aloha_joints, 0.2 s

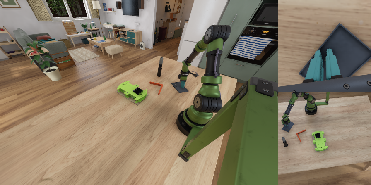R joints 53 32 0 111 -28 45 -68, 202 -339 19, -14 -10 -98, -26 96 -6, 12. Camera 37 439 553, 50 -54 -67, -73 -68 0
[0.933, 0.554, -0.003, 1.945, -0.483, 0.782, -1.179, 0.13]

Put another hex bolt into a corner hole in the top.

[0.933, 0.553, -0.003, 1.947, -0.483, 0.781, -1.178, 0.00]
